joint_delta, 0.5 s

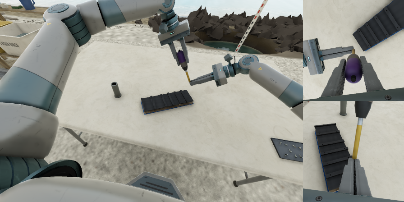R joints 70 39 -71 81 -59 62 -63, 689 -87 878, -2 82 -58, 100 2 0, 2. L joints 100 23 -90 80 114 -72 56, 687 -7 1008, 0 -46 -89, -1 89 -46, 33. Torso joints 613. Base. Head 14 50. Camera 132 18 1333, 62 16 -77, 24 -97 0

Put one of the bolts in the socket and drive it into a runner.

R497499502499504499497515 L499501502500503501498467 B500500500 E499500
